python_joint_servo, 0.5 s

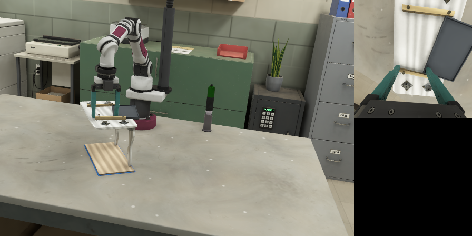R joints 0 40 66 -26 88 -60, 495 1 207, 0 -1 -100, -57 82 -1, 72. Camera 1778 473 669, -94 -15 -32, -19 98 9
arm.servo_j([-0.003, 0.704, 1.149, -0.448, 1.530, -1.045])
arm.gripper.move(0.072)

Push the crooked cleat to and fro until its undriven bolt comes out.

arm.servo_j([-0.004, 0.704, 1.150, -0.447, 1.529, -1.048])
arm.gripper.move(0.060)
